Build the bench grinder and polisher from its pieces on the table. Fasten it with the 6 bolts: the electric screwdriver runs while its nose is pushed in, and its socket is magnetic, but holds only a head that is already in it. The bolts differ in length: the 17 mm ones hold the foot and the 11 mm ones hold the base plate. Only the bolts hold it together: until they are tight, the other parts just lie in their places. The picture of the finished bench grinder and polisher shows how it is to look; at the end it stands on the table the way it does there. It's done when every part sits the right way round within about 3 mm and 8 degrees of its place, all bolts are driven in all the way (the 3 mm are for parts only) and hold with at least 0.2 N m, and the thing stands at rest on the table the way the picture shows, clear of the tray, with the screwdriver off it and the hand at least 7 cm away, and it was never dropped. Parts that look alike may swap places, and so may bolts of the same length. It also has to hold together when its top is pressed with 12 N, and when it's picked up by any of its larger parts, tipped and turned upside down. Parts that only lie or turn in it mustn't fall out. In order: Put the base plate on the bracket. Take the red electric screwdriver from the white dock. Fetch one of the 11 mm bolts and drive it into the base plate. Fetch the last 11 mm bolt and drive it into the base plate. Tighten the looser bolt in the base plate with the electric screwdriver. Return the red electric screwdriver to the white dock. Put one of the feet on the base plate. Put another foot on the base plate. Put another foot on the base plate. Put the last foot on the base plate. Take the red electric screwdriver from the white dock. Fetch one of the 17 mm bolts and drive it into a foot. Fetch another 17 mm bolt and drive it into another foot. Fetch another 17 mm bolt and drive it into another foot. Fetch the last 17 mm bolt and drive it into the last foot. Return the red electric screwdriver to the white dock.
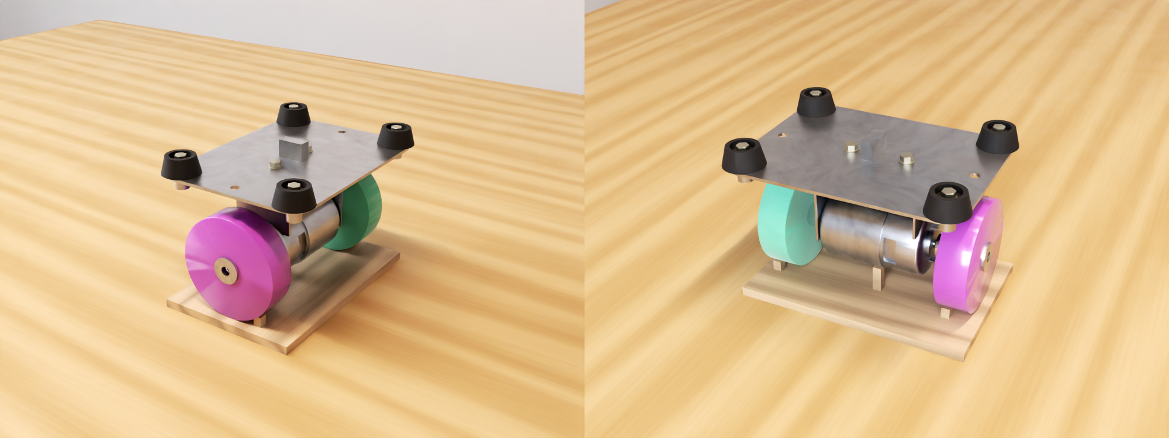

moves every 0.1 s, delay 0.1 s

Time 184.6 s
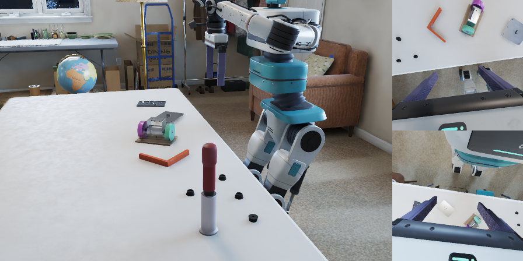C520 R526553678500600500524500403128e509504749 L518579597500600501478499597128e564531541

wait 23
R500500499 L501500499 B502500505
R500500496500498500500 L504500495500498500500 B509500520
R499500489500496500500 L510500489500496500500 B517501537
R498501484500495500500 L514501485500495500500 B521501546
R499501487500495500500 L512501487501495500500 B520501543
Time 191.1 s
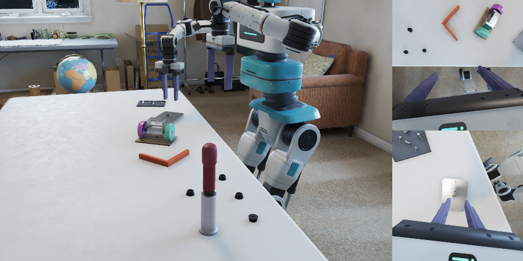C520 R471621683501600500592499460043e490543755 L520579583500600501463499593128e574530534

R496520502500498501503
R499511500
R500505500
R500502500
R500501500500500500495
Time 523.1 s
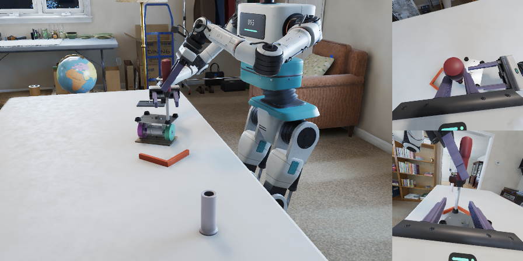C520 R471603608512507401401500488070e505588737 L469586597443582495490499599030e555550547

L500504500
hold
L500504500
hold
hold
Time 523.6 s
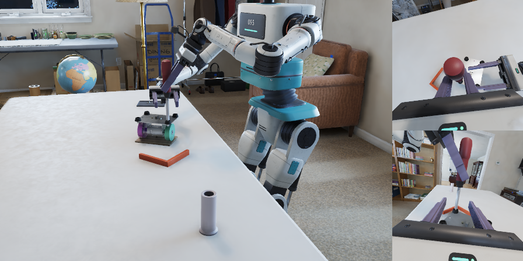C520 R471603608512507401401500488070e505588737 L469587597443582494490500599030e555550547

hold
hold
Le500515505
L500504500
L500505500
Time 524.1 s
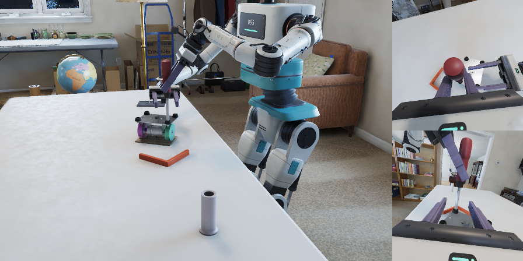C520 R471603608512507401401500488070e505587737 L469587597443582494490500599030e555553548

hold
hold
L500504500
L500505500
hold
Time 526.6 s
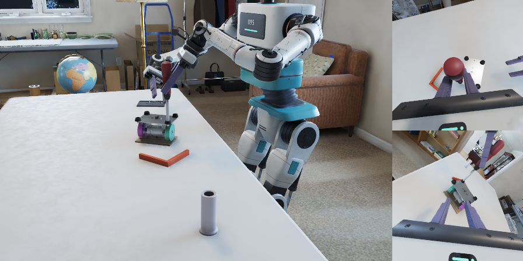C520 R461610653512547413425446461046e506568764 L469588597443582494490500599030e556555548

R486514552514483524500
R485514552514482523495
R485514551515481522500
R485514551515479520495 L500505500
R485514551515477519500e498487505
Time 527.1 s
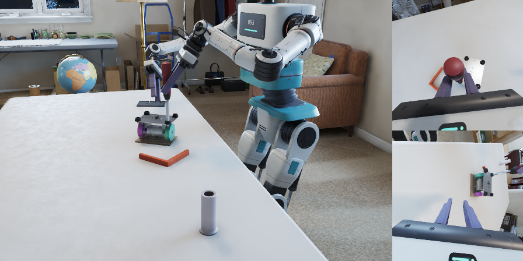C520 R454617682509574433473437427035e508559772 L469588597443582494489500599030e556555548

R486513552515476517494
R485512553516476516500
R484512553516475515495
R484512553516474513500
R485512553516473511495
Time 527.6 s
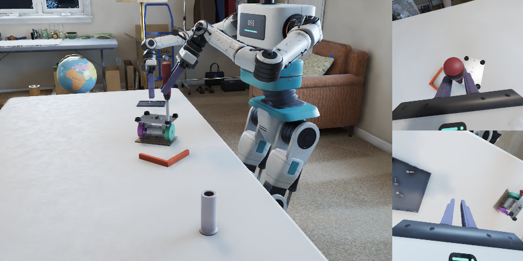C520 R448624708507591459523458412019e508554774 L469589597443582494490500599030e556555548

R485512552517473509500
R485512549516474507500
R486513542514477506500
R489515533511482505500
R494516521507489503500
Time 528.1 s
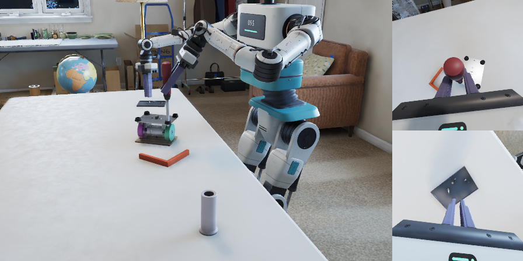C520 R439631739502600492572493431014e506553773 L469589597443582494490500599030e556555548

R498515511504495501503
R499510503
R499505500
hold
R500501500500500500503
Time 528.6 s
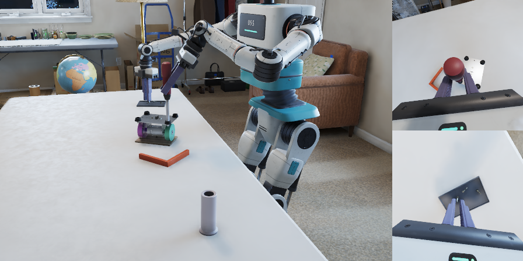C520 R438637745500600499579499439014e506555772 L469589597443582494490500599030e556555548

R500500500500500500503
R500500500500500500495
hold
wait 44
R499501499
R499504500500499500500
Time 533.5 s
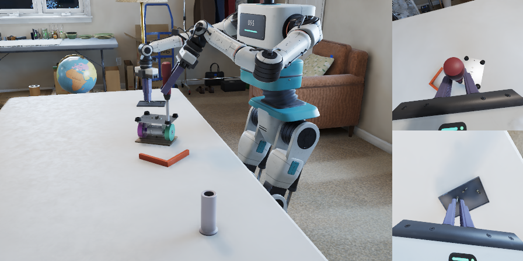C520 R438637745500600499579499439012e506555772 L469589597443582494490500599030e556555548

R498506500
R499508500501499500500
R499508500
R499507501500499500500 L500505500
R499506501
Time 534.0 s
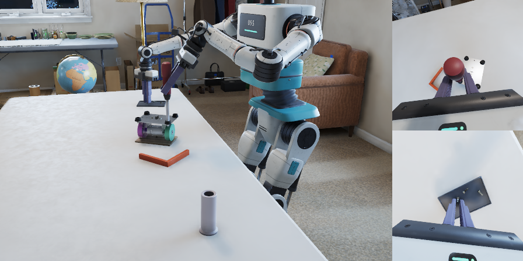C520 R438640745500600500580500440012e506556771 L469589597443582494490500599030e556555548

hold
R499502500
R499502500500500500497
hold
R499502500500500500497
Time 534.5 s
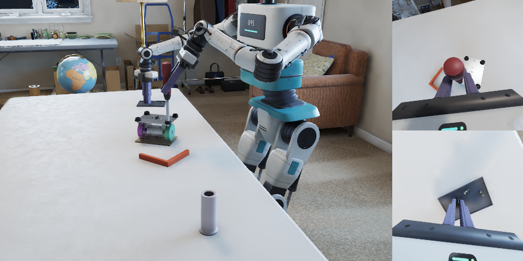C520 R437642746500600500581500441011e505556771 L469589597443582494490500599030e556555548

R499502500500500500505
R500502499500500500505
R500502499500500500505
R500502499500500500505
hold
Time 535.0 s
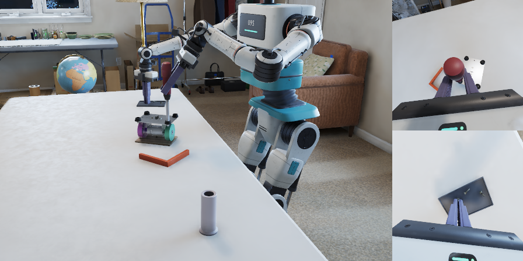C520 R437642746500600500581500441003e505556771 L469589597443582494490500599030e556555548

hold
hold
hold
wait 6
R500498499e500495501 L500504500
R501490499499500500500 L499501500
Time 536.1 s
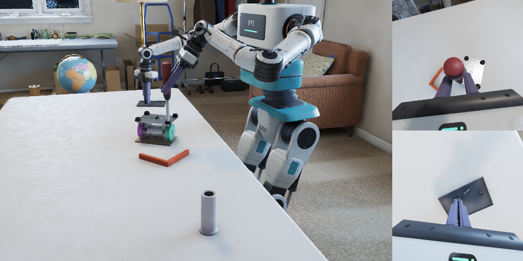C520 R437642746500600500581500441003e505556771 L469589597443582494490500599030e556555548

R502482494498503499500 L500499500
R505478485495508497500 L500496499
R509480473492514494500 L500491500
R513485462488520491500 L500484500
R517488454486524490500 L502476505
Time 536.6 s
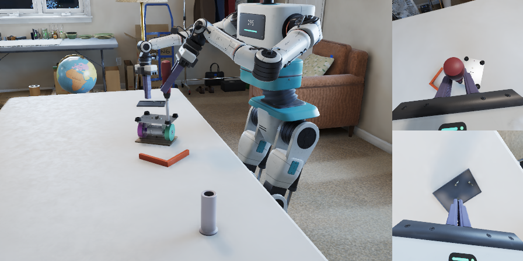C520 R439633739504600493573492432003e506553772 L469587597444582495490499599030e555554548

R519490451485526489500 L503475512
R519490450485526488500 L505474521
R518490450486525486500 L508474530e480484514
R518490451486524483500e499505496 L510476534
R518489451486523481500 L510479533499500501500
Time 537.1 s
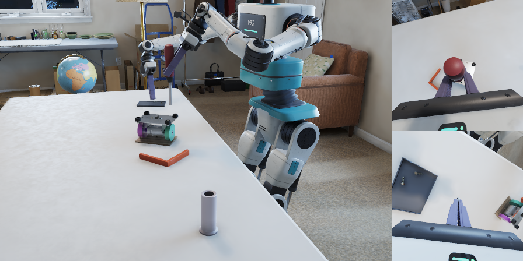C520 R449626709515590459523457413003e506556772 L472573607444582494490500599030e548548553

R517488450487523481500 L508484526
R517487450488522480500 L505490516e491490508
R517487450489521478500 L502495508501500500500
R517488450489519476500e497512490 L501498503
R516488451489517475500
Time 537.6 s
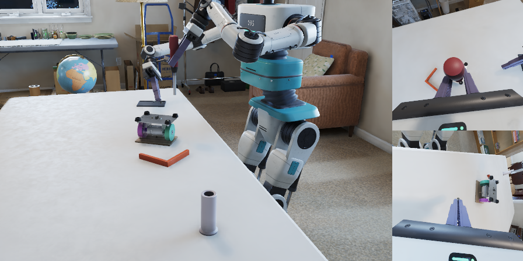C520 R458619681523569432467440427003e506562769 L475567618443582494489500599030e541542559

R517487452489516475500
R518486452490515474500
R517485452491514472500
R517485451491512471500
R517486451491510471500
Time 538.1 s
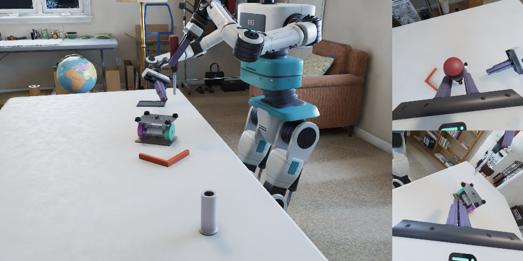C520 R467611654529540413422458454003e505570761 L475567618443582494490500599030e541541559

R517487453491508472500e500520477
R515487454491507473500
R514490457493506477500
R513494461496504484500
R511498467498502492500
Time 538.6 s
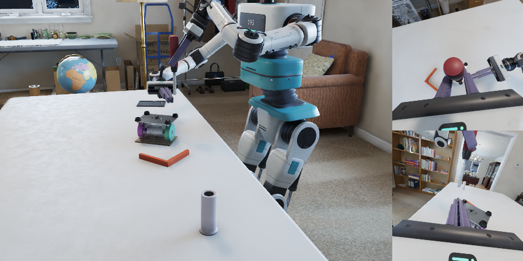C520 R475605629530510405405496470003e505582748 L475567618443582494490500599030e541541559

R508501473499501497500
R506502481
R504501489
R502500495
R501500498
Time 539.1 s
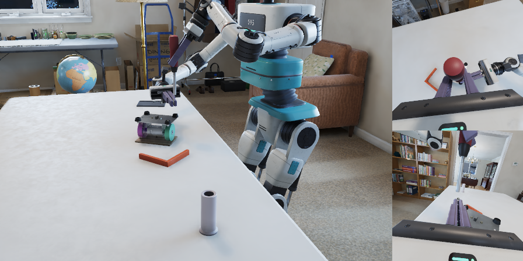C520 R478605618529507405404500471003e505586740 L475567618443582494490500599030e541541559

hold
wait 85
L500501499
L498505499
L497508499
L498509498
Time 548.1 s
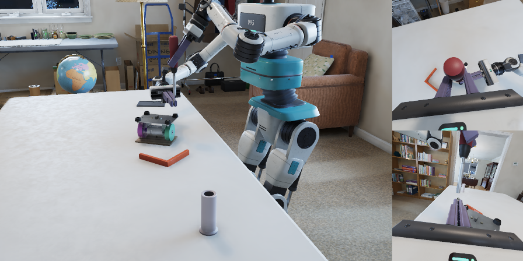C520 R478605617529508405404500471003e505586739 L475568617443582494490500599030e542542559

L499507499
L500504499
L501502500
L500501500
hold
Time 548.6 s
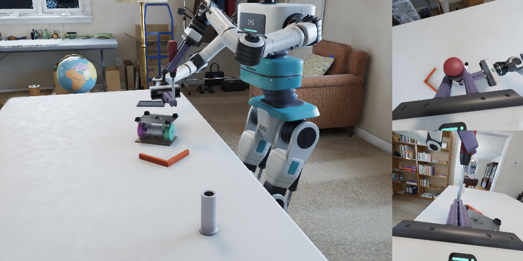C520 R478605617529508405404500471003e505586739 L474572617443582494490500599030e542544559

hold
L501500500
hold
R500498500 L501500501
hold
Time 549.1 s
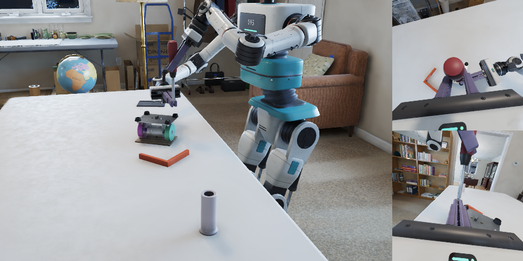C520 R478605617529508405404500471003e505586739 L474572617443582494490500599030e542544558

R500498500499500500500 L500501501
hold
hold
L500502500
L500504500
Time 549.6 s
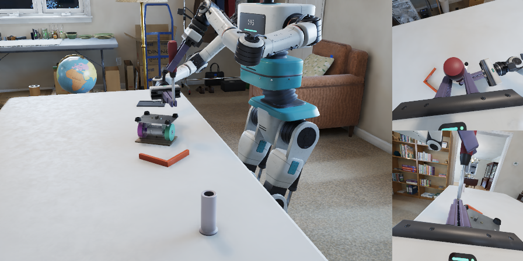C520 R478605617529508405404500471003e505586740 L474572617443582494490500599030e542544559

L500505500
L500505500
L501505500
hold
L500504499
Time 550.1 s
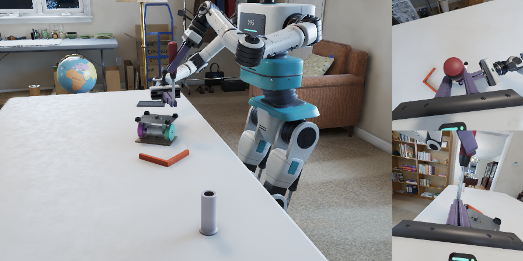C520 R478606617529508405404500471003e505586740 L474573617443582494490499599030e543545559

L500504500
hold
hold
hold
R501498500 L500500500
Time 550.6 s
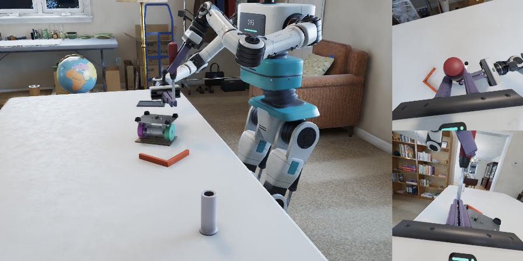C520 R478605617529508405404500471003e505586740 L474573617443582494489500599030e543545559

L499497501
L499496501
R500499500
R500500500500500500505
L500500500
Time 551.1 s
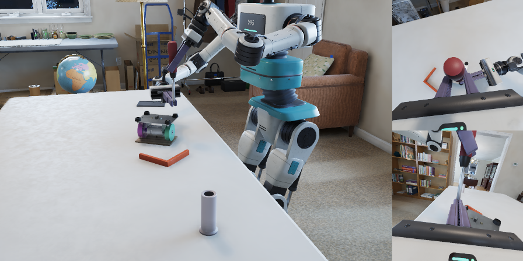C520 R478605617529507405404500471002e505586740 L474572617443582494489500599030e542545559

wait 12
R501500500500500500514
R501500500500500500512
hold
R500500500
hold
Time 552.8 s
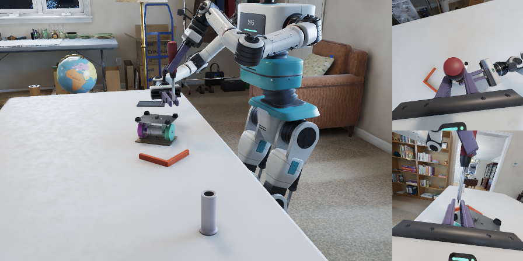C520 R478605617529507404404500471014e505586740 L474572617443582494490500599030e542545559

hold
R499500503500500500522
R498500507
R497500512500500500540e499495509
R496499515500500500540
R494498517500500500540 L501501500
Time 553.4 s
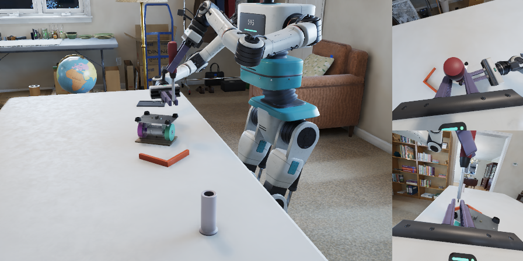C520 R478605619529507404404500471014e505585742 L474573617443582494490500599030e542545559

R495498517500500500532 L501505500
R497499513 L502509500
R498499508 L503512501
R499499504 L503513501
R500500502 L503512501
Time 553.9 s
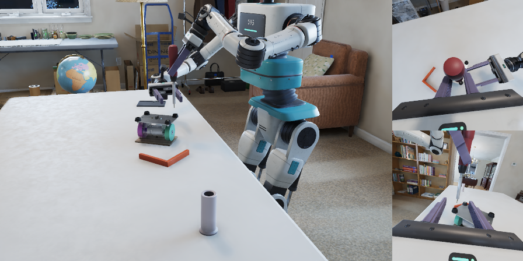C520 R475604628529507404404500471069e506583747 L474577617443582494489500599030e543547558

L503509501
R500500500 L502505501
L500502500
L500500500
hold
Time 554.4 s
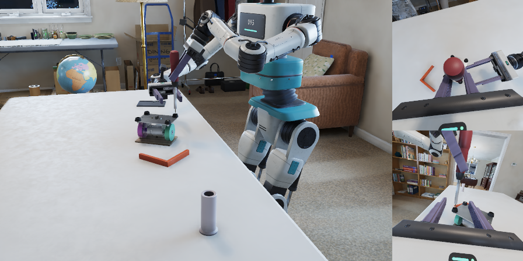C520 R475604628529507404404500471069e506583747 L475581617443582494490500599030e544550558

hold
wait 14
L500501500
L500502500
L500503499
L500502500
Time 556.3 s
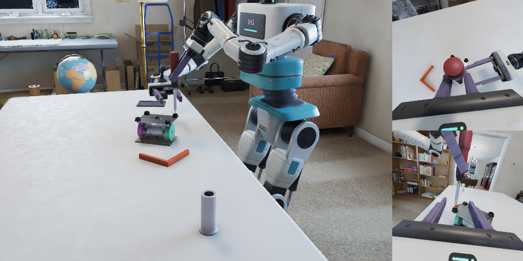C520 R475604628529507404404500471069e506583747 L475582617443582494490500599030e544550558

L500501500
L500501501
L500501500
L500501500
L500501500
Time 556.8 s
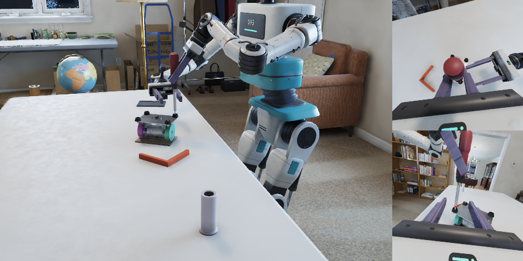C520 R475604628529507404404500471069e506583747 L475583617443582494490500599030e545551558

L501502500
L500499500
L500497500
hold
hold
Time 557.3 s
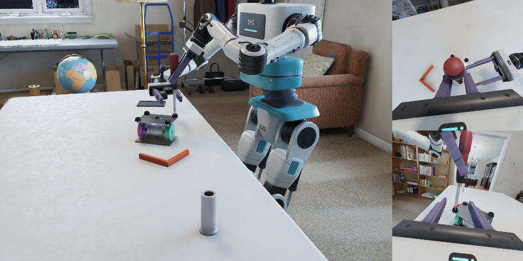C520 R475604628529507404404500471069e506583747 L475584617443582494489500599030e545551558

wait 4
L500500500
hold
L501500500
hold
hold
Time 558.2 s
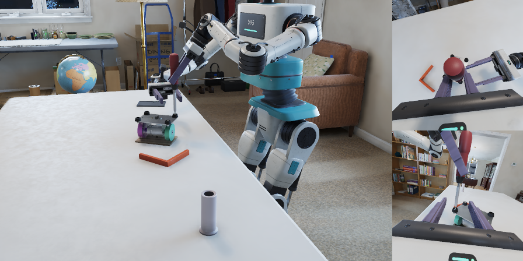C520 R475604628529507404404500471069e506583747 L475584617443582494490500599030e545552558

hold
L500500500
hold
L500501500
L500501501
L500501501
L501501500
